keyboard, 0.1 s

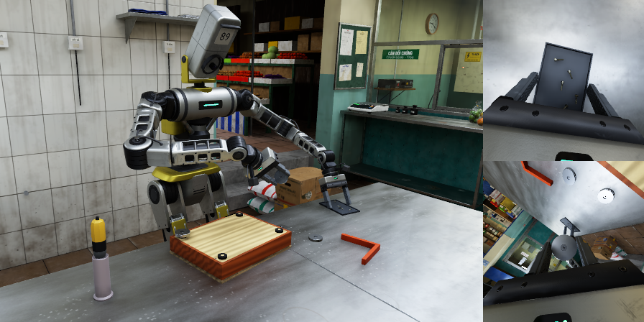R 136 367 1224, 70 56 44, -70 67 27, 47. L 425 570 1523, 24 87 -44, -88 0 -47, 96. Base. Camera 587, 0 25 97, 100 -2 0

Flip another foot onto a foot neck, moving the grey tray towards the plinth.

R> x10 L> z11
